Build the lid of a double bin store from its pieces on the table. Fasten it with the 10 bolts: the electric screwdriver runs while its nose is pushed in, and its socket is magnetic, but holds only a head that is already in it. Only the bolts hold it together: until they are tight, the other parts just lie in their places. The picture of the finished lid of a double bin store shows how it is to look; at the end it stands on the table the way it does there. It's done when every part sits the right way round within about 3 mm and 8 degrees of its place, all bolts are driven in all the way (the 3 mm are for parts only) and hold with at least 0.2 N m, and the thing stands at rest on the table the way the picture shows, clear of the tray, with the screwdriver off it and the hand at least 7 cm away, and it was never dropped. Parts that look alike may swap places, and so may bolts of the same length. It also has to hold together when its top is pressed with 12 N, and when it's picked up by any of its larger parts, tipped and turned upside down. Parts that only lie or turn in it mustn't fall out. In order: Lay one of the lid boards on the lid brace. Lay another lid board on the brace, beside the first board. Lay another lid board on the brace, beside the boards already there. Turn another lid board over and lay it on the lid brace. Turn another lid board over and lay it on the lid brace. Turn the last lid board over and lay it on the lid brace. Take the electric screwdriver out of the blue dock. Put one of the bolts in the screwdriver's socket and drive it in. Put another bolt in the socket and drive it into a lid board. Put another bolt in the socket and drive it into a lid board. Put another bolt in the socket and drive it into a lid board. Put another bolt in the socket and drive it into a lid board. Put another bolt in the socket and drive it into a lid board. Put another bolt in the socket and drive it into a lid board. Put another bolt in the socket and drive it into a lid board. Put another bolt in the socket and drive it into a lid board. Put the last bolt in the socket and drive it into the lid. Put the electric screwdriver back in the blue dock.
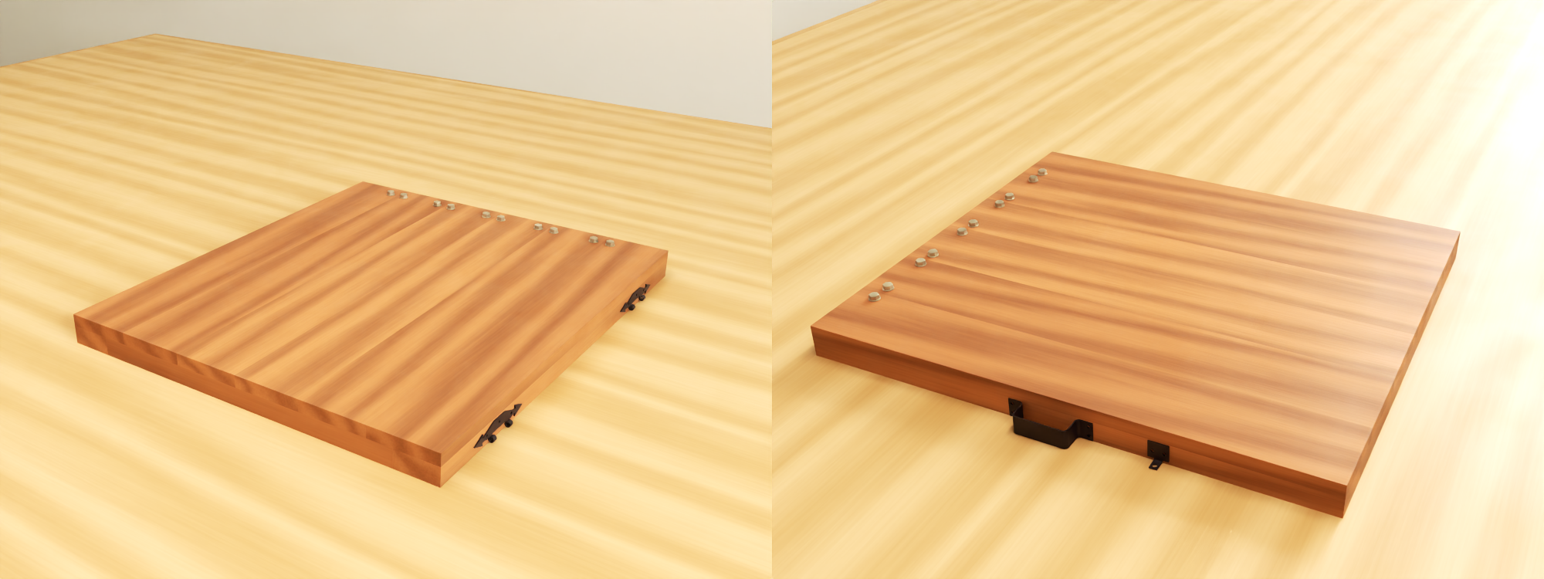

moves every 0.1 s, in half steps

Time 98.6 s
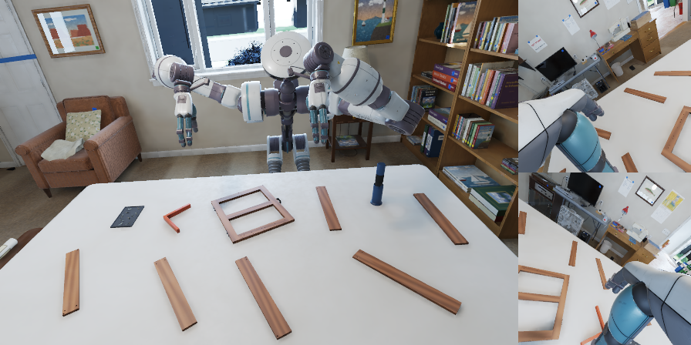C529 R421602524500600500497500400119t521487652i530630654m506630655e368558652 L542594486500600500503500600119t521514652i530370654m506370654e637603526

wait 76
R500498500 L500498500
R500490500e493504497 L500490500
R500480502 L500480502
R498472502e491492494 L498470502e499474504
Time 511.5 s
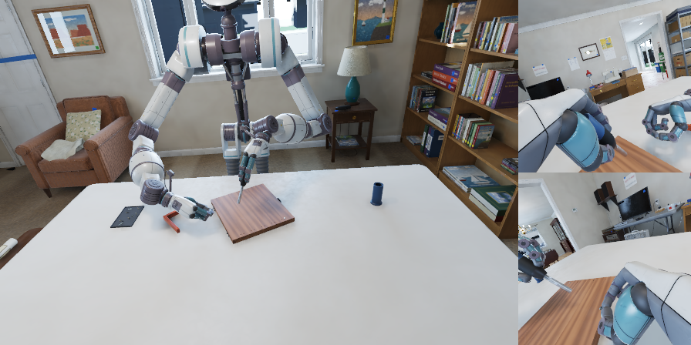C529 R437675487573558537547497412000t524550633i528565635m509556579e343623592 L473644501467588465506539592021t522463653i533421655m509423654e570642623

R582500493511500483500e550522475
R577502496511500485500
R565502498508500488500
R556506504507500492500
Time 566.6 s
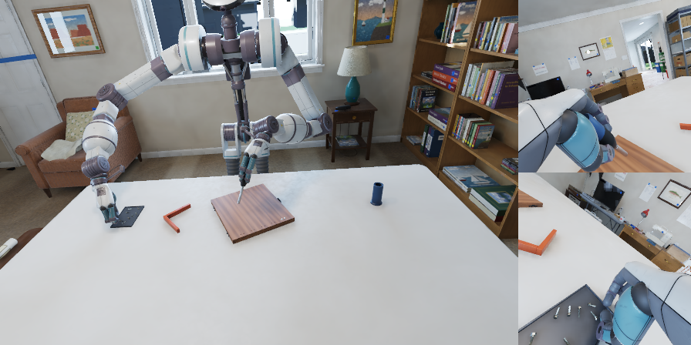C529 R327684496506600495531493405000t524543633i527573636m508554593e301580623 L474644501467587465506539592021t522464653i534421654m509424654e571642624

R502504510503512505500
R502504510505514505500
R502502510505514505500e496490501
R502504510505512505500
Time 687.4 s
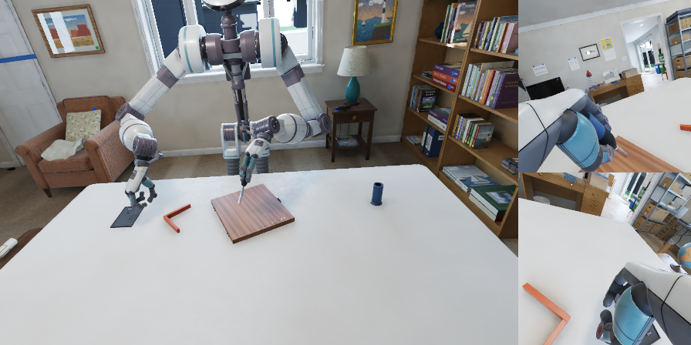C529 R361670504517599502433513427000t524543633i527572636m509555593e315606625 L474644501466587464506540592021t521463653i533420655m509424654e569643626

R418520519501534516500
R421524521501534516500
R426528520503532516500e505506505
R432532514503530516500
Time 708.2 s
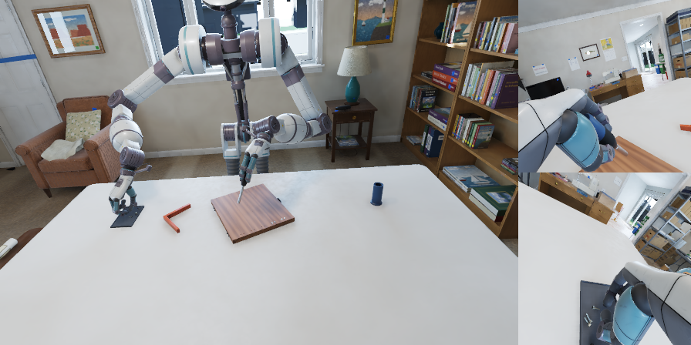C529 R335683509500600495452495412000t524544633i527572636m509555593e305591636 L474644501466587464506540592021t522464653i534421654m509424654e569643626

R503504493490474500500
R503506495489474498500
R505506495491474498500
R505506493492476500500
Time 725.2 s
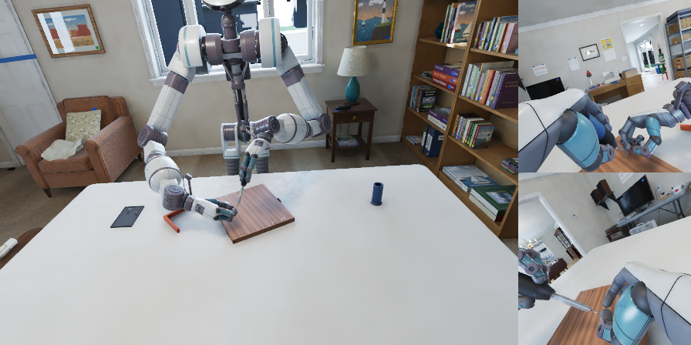C529 R459674487579544542546502411000t524545633i527571636m508554593e354627585 L474644501466587464506540592021t522463653i535421654m509424654e569643626

hold
hold
hold
hold
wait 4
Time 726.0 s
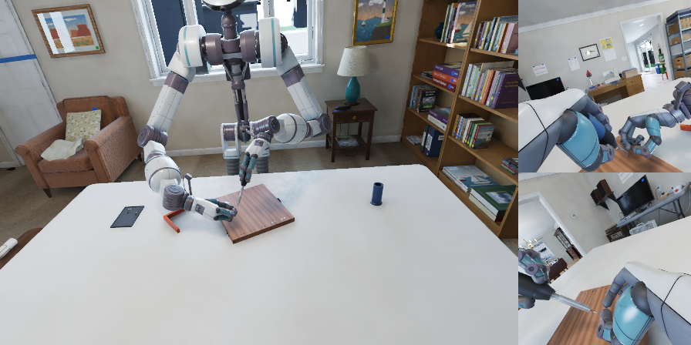C529 R459674487579544542546502411000t524545633i527571636m508554593e354627585 L474644501466587464506540592021t522463653i535421654m509424654e569643626

hold
hold
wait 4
Rt500498501i500502500 L502496500
R497500497 L505494497
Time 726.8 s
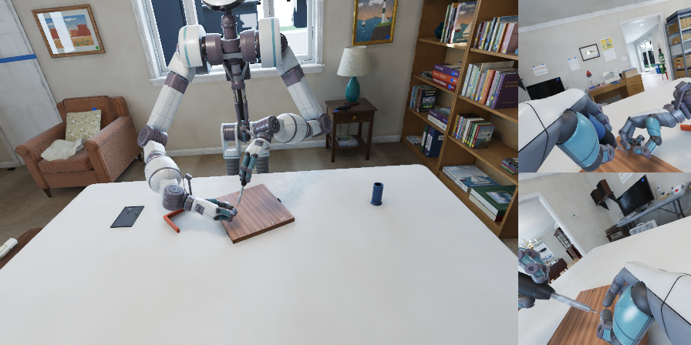C529 R459674487579544542546502411000t524544633i527572636m508554593e354627585 L475643501466587464506540592021t522463653i535421654m509424654e570643626

R498500490497496503500 L512490487503500497500
R499502484495490507500 L519484475509502492500
R503502477494486509500 L525482462512504487500
R509504474491480514500 L530484447517504482500
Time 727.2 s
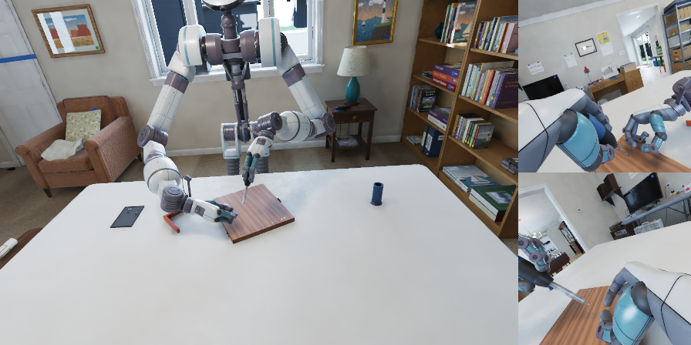C529 R459674483573549547553501415000t524544634i527573636m508554593e356625580 L479641495472591471510533594021t522463653i535421654m509424654e573640616

R515506472489474517500 L533488436520504477500
R521504473487472517500e534466429 L533492425521504475500
R524508477483472518500 L531502426523504475500
R526508476481472518500 L526512431522506477500
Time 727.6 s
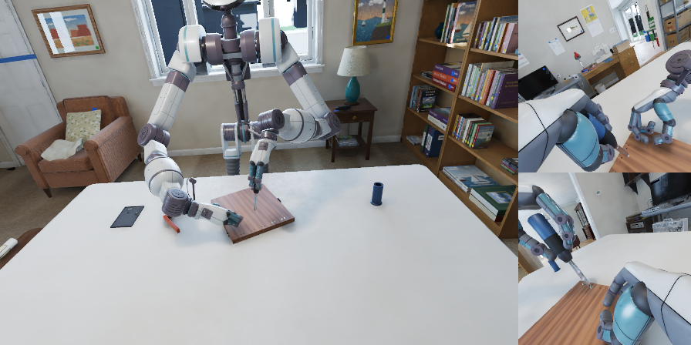C529 R463677478556563554570500428000t524544634i527573636m508554593e364619566 L487641480488598487518515597021t522463653i535421654m509424654e574632593

R526510480483472518500 L522518440519504482500
R527510484483472516500 L517520454513502485500
R524512487484476514500 L512516469508502490500
R518514490488482511500 L505514483505502495500
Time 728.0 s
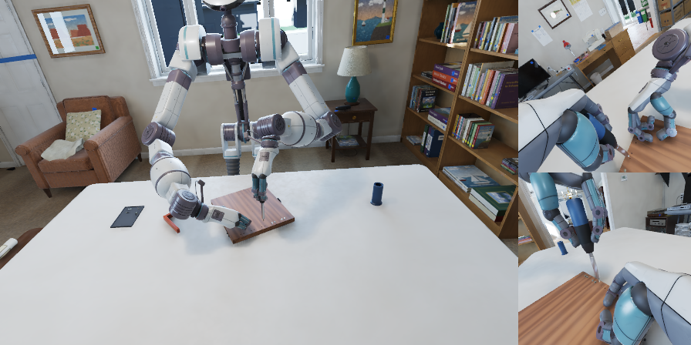C529 R468680475538574555582500443000t524544634i527573636m508554593e374614555 L491646471498600497521503598021t522463653i535421654m509424654e571628580

R513512493491488506500 L503508493
R509508496495492503500 L500502498500500498500
R504506499
R502502500
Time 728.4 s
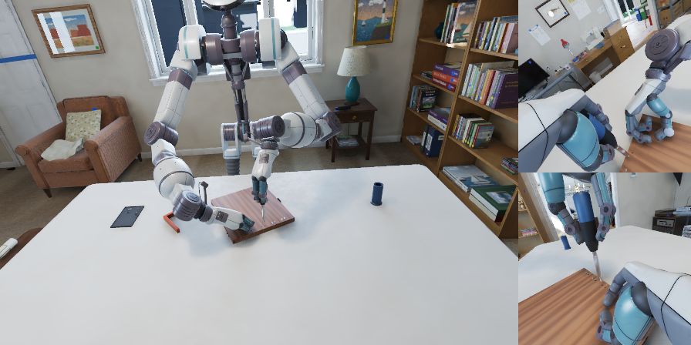C529 R469682474534577555585500447000t524544634i527573636m508554593e378613552 L491647471499600498521503598021t522463653i535421654m509424654e571627579

hold
hold
hold
hold
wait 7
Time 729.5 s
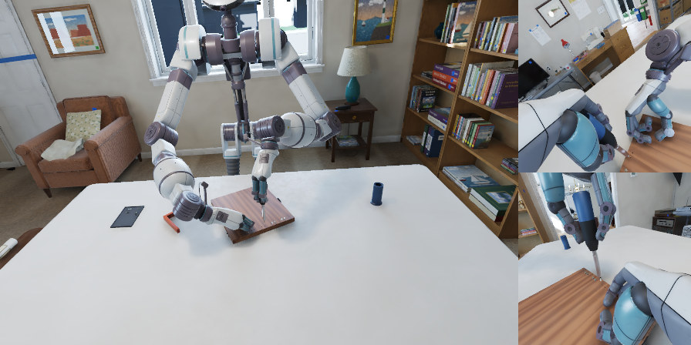C529 R469682474534577554585500447000t524544634i527573636m508554593e378613553 L491647471499600497521503598021t522463653i535421654m509424654e571627579

hold
hold
hold
hold
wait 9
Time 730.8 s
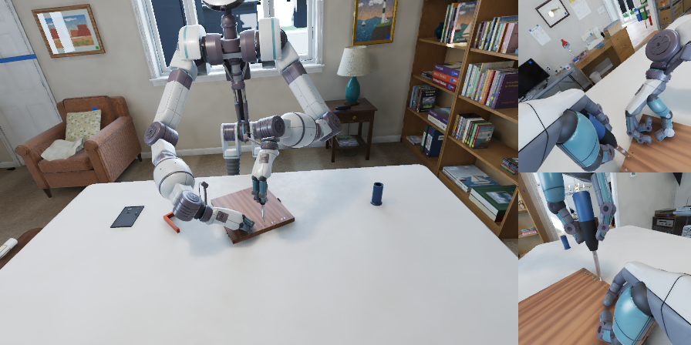C529 R469682474534577554585500447000t524544634i527573636m508554593e378613553 L491647471499600497521503598021t522463653i535421654m509424654e571627579

hold
hold
hold
hold
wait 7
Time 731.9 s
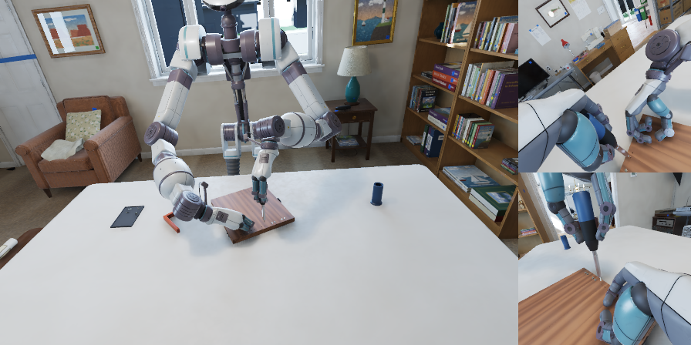C529 R469682474534577554585500447000t524544634i527573636m508554593e378613553 L491647471499600497521503598021t522463653i535421654m509424654e571627579

hold
Lm499509496
hold
hold
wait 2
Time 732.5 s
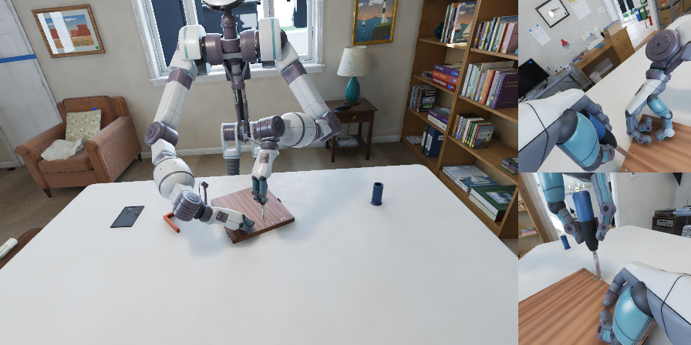C529 R469682474534577554585500447000t524544634i527573636m508554593e378613553 L491647471499600497521503598021t522463653i535421654m509424654e571627579

hold
hold
L500504500
L500508500
L500510500
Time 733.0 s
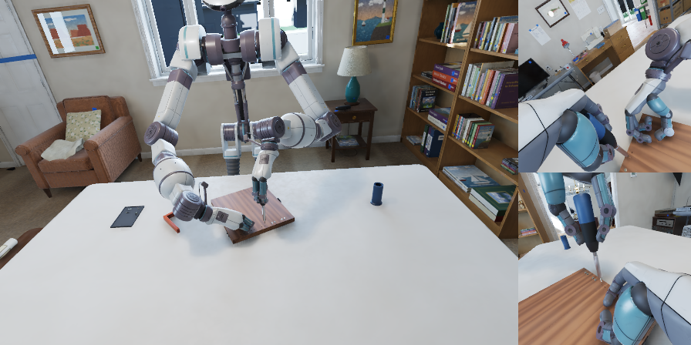C529 R469682474534577554585500447000t524544634i527573636m508554593e378613553 L491648471499600498521503598021t522463653i535421654m509424654e571628580

L500508500
L500508500
L500510500
L500510500
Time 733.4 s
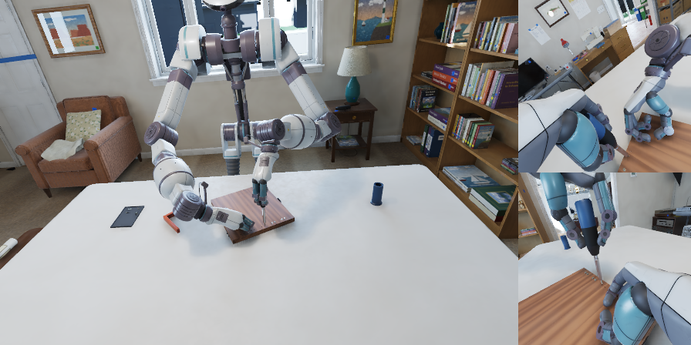C529 R469682474534577554585500447000t524544634i527573636m508554593e378613553 L491651471499600497521503598021t522463653i535421654m509424654e571628581

L500510502
L500498500
hold
hold
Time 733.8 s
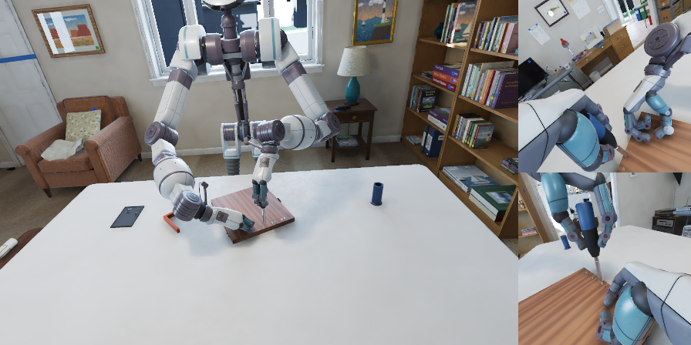C529 R469682474534577555585500447000t524544634i527573636m508554593e379613553 L491651471499600498521503598021t522463653i535421654m509424654e570628581

hold
hold
hold
hold
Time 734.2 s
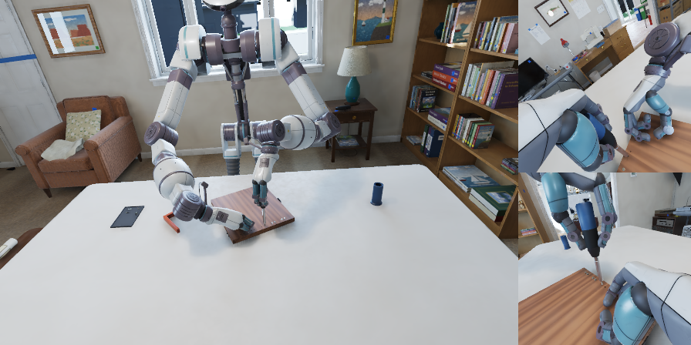C529 R469682474534577554585500447000t524544634i527573636m508554593e378613553 L491651471499600498521503598021t522463653i535421654m509424654e570628581

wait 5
Li495522492
hold
Li496522492
Li498522492
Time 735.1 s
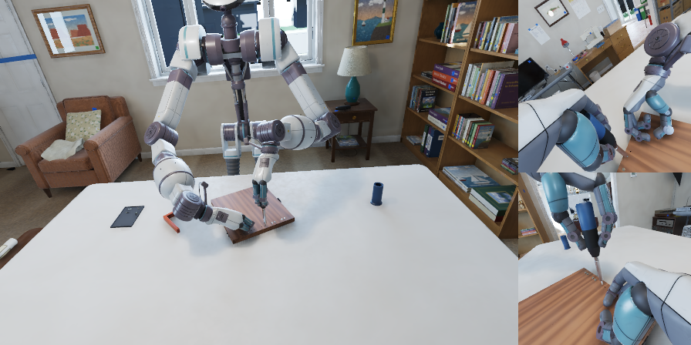C529 R469682474534577554585500447000t524544634i527573636m508554593e378613553 L491651471499600497521503598021t523463653i532420655m508425654e570628581

L500498502t504468488
L498496502
hold
Li496522492
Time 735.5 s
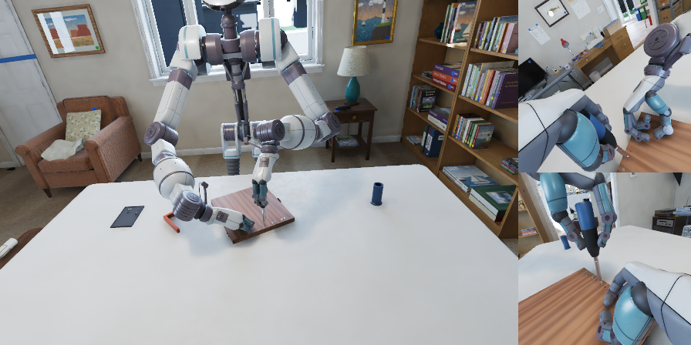C529 R469682474534577554585500447000t524544634i527573636m508554593e378613553 L490651471499600497521503598021t523463653i534420655m508424654e570628581

L500502500
L500506500
L500508500
L500498500t504469488
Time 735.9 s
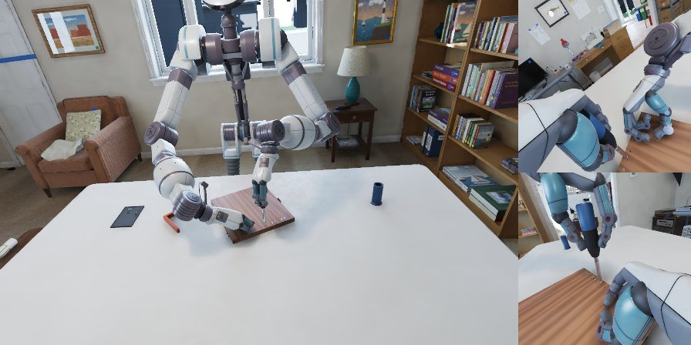C529 R469682474534577554585500447000t524544634i527573636m508554593e379613553 L490651471499600497521503598021t523463653i533420655m508424654e570628581

hold
hold
hold
Lt503469488
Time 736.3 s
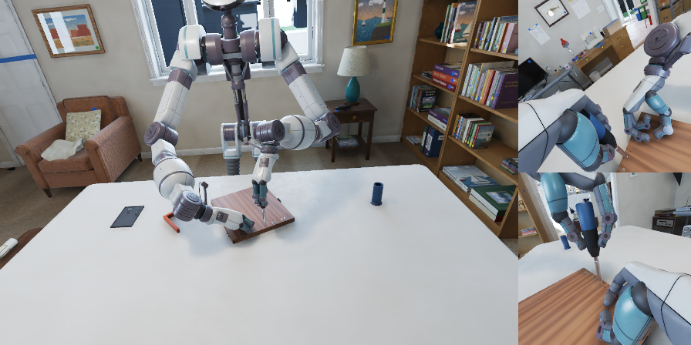C529 R469682474534577554585500447000t524544634i527573636m508554593e378613553 L490651471499600498521503598021t523463653i533420655m508424654e570628581

hold
hold
hold
hold
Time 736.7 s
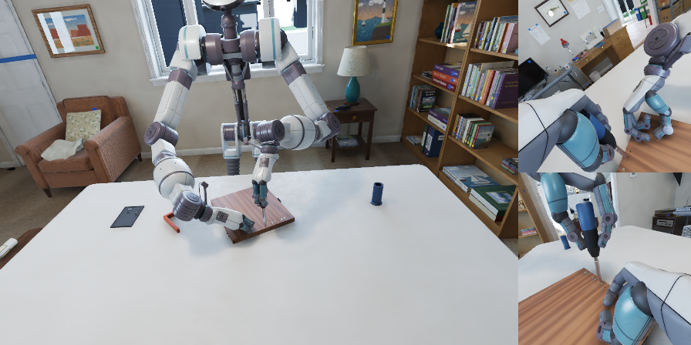C529 R469682474534577554585500447000t524544634i527573636m508554593e378613553 L490651471499600497521503598021t522463653i533420655m508424654e570628581

hold
hold
hold
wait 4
L496496501
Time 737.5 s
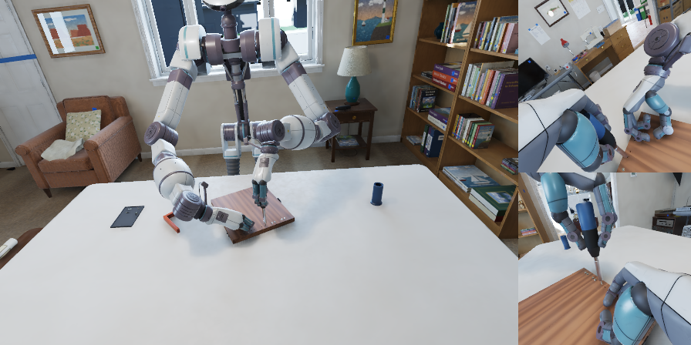C529 R469682474534577554585500447000t524544634i527573636m508554593e378613553 L490651471499600497521503598021t522463653i533420655m508424654e570628581

L494496501
hold
L500502500
L500506500
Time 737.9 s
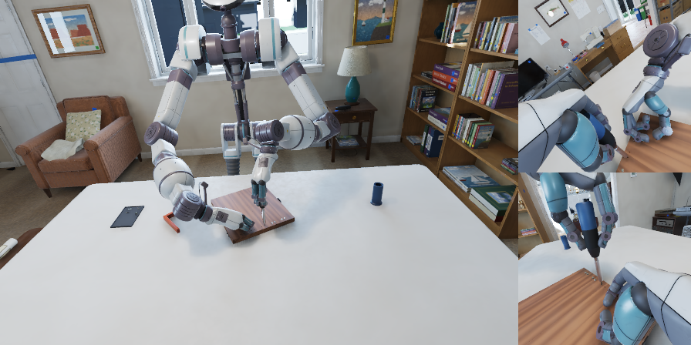C529 R469682474534577554585500447000t524544634i527573636m508554593e378613553 L490651471499600497521503598021t522463653i533420655m508424654e570629581

L500508500t503469489
L500508500
L500508500
L500510500i498521492
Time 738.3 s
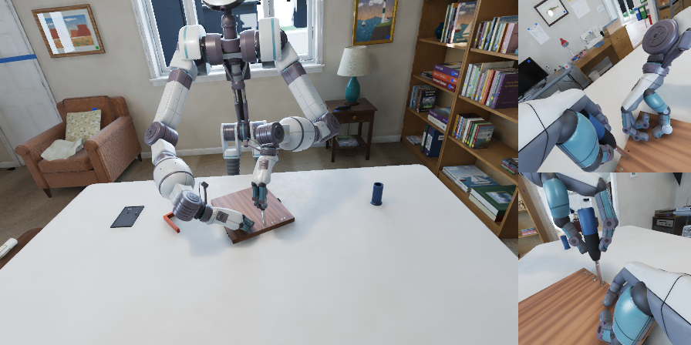C529 R469682474534577554585500447000t524544634i527573636m508554593e378613553 L490654471499600497521503598021t521463653i533420655m508424654e570629581

L500508500
L500498502
Lt505469489i497521492
hold
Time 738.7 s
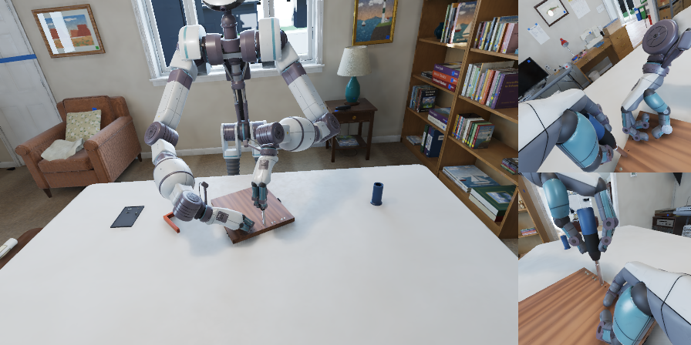C529 R469682474534577555585500447000t524544634i527573636m508554593e379613553 L490654471499600497521503598021t520463653i534421654m509423654e570629582

hold
Li496521492
Lt506469488
hold
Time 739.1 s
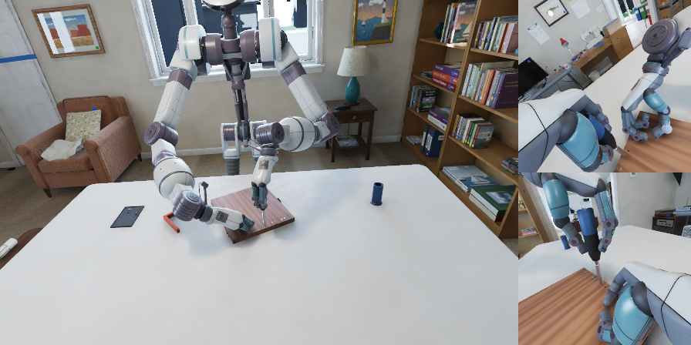C529 R469682474534577554585500447000t524544634i527573636m508554593e378613553 L490654471499600497521503598021t520463653i534421654m509423654e570629582

hold
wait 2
Lt506469489
hold
hold
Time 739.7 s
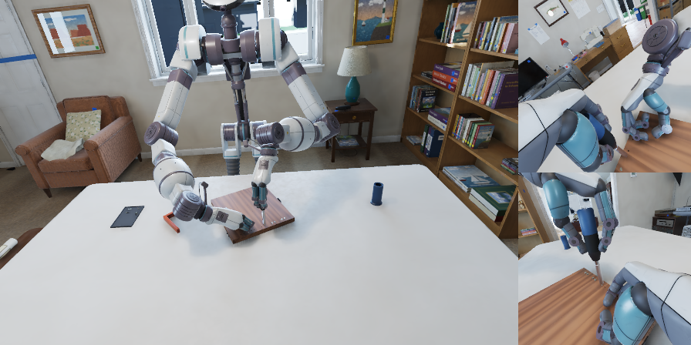C529 R469682474534577554585500447000t524544634i527573636m508554593e378613553 L490654471499600497521503598021t521463653i533421654m509424654e570629582

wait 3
L500504500
L500508500t507469488
L500512500
L500516500
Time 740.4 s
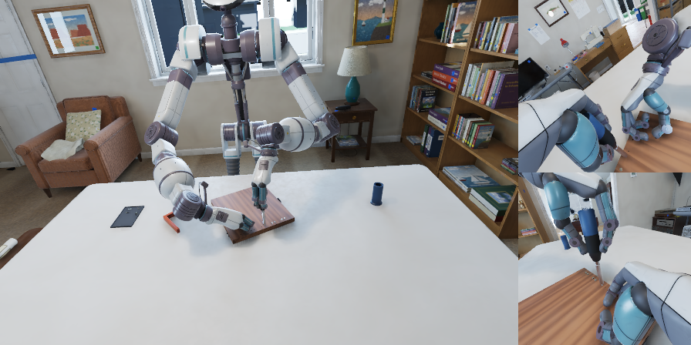C529 R469682474534577554585500447000t524544634i527573636m508554593e379613553 L490654471499600497521503598021t522463652i533420654m509424654e570629582

Lt505469489
hold
hold
hold
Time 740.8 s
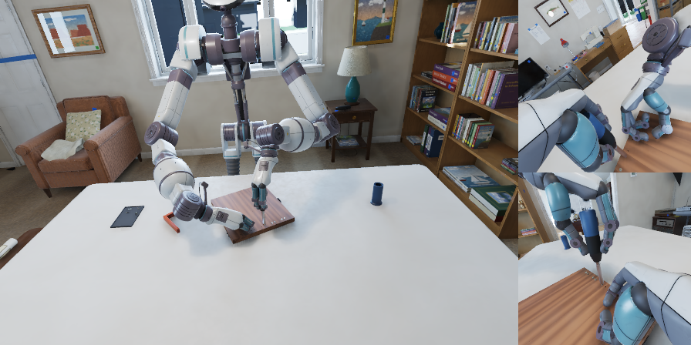C529 R469682474534577554585500447000t524544634i527573636m508554593e379613553 L490655471499600497521503598021t522463652i533420654m509424654e569629582

hold
L500510500
hold
L500510502
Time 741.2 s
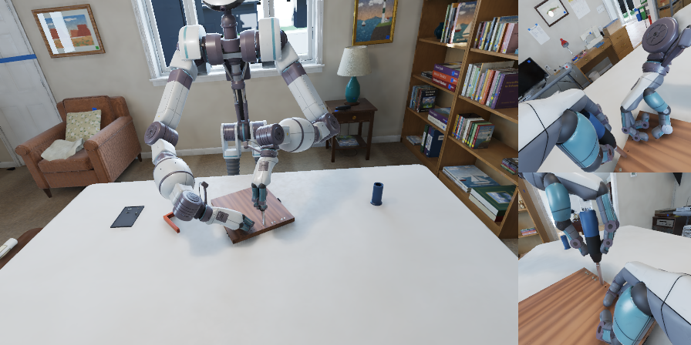C529 R469682474534577554585500447000t524544634i527573636m508554593e379613553 L490655470499600497521503598021t522463652i533420654m509424654e569630582

hold
hold
L502512500
hold
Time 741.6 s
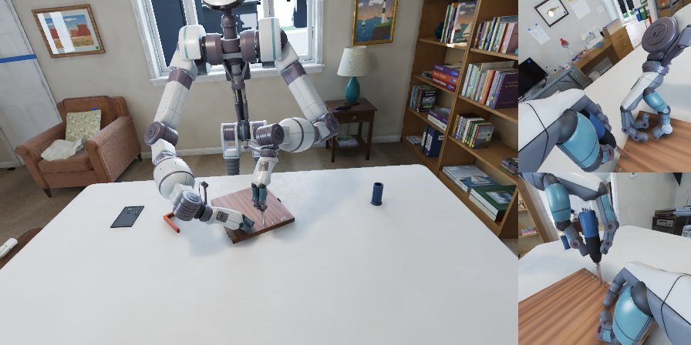C529 R469682474534577554585500447000t524544634i527573636m508554593e379613553 L490655471499600497521503598021t522463652i533420654m509424654e569630582

hold
hold
hold
hold
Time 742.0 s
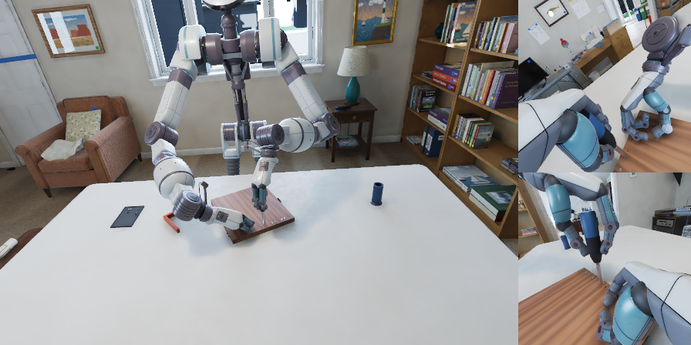C529 R469682474534577554585500447000t524544634i527573636m508554593e379613553 L490655471499600497521503598021t522463652i533420654m509424654e569630582

hold
L500512502
hold
hold
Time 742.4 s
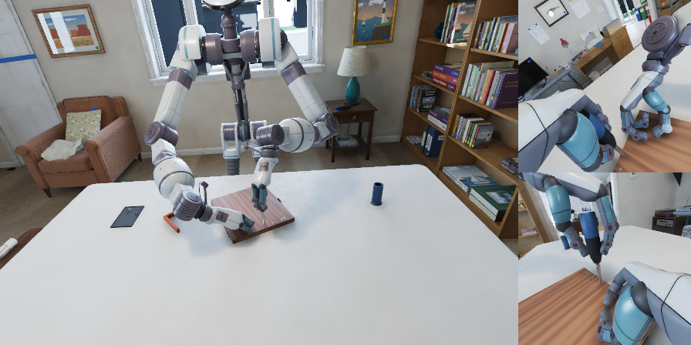C529 R469682474534577554585500447000t524544634i527573636m508554593e378613553 L490655471499600497521503598021t522463652i533420654m509424654e569630582

hold
hold
hold
hold
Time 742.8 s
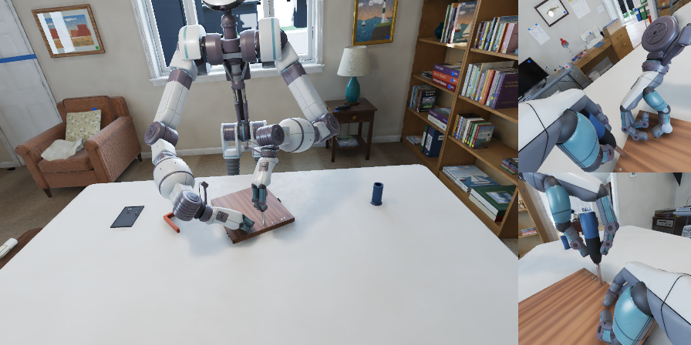C529 R469682474534577554585500447000t524544634i527573636m508554593e378613553 L490655471499600497521503598021t522463652i533420654m509424654e569630582

L500512500
hold
hold
Lt505470489
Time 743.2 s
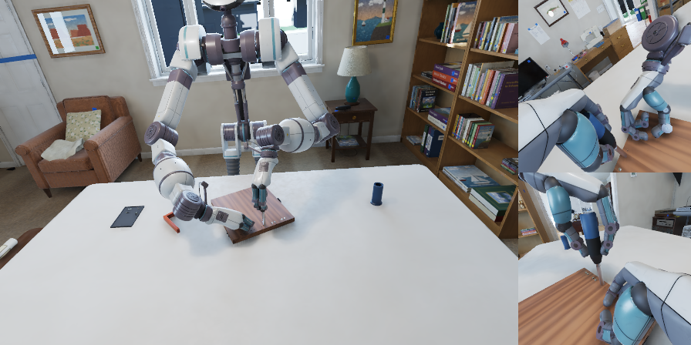C529 R469682474534577554585500447000t524544634i527573636m508554593e378613553 L490655470499600497521503598021t522463652i533420654m509424654e569630582

hold
L500512502
hold
hold
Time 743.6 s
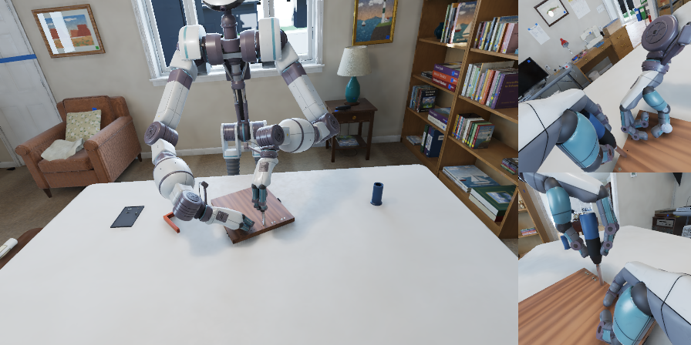C529 R469682474534577554585500447000t524544634i527573636m508554593e378613553 L490656471499600497521503598021t522463652i533420654m509424654e569630582

hold
hold
hold
L500512502
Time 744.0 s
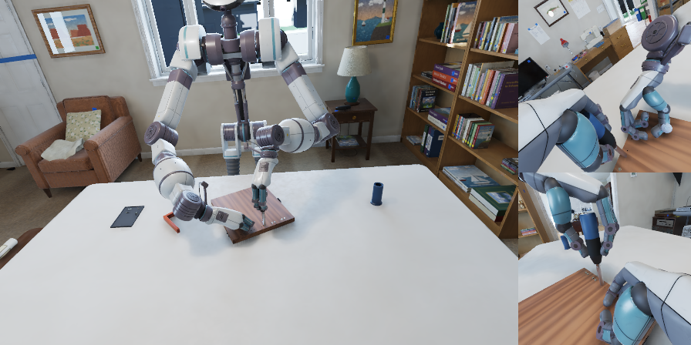C529 R469682474534577554585500447000t524544634i527573636m508554593e378613553 L490656471499600497521503598021t522463652i533420654m509424654e569630582

hold
hold
hold
hold
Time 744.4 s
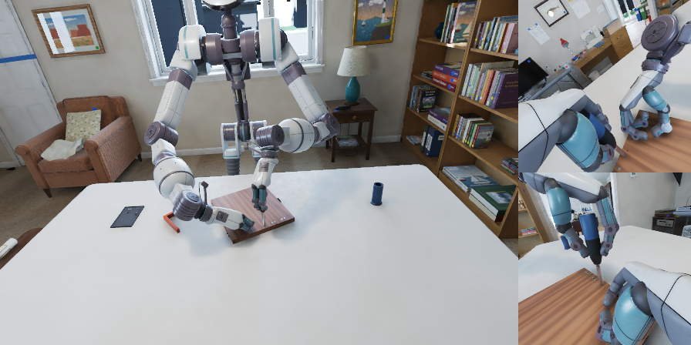C529 R469682474534577554585500447000t524544634i527573636m508554593e378613553 L490656471499600497521503598021t522463652i533420654m509424654e569630582

hold
hold
Lt491470489i498524492m501501500
Lt488471490m501498501
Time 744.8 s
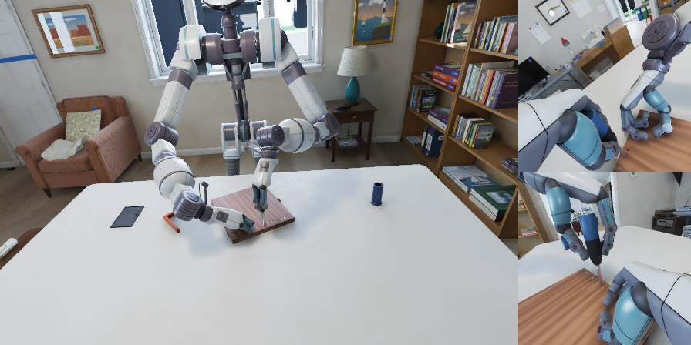C529 R469682474534577554585500447000t524544634i527573636m508554593e378613553 L490656471499600497520503598019t530463652i533418655m508428653e569630583

Lm501503499
Lm500507497
R500504500 Lm500510496
R500506500 L502510500t504471489
